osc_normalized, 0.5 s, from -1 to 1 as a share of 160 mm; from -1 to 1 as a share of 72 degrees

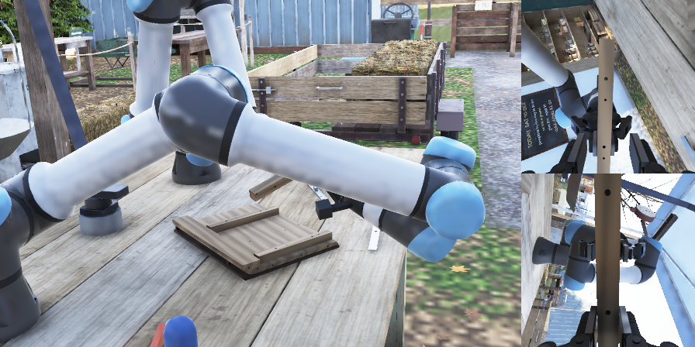R 557 -48 201, -80 54 25, 5 -36 93, 18. L 445 -30 215, 78 -53 -33, -13 37 -92, 40. Camera 804 -1100 524, -32 90 -30, 95 32 -5

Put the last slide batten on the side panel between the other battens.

[-0.004, 0.016, 0.004, 0.008, 0.009, -0.004, 0.96, 0.043, -0.040, -0.017, 0.002, -0.018, -0.006, 0.06]
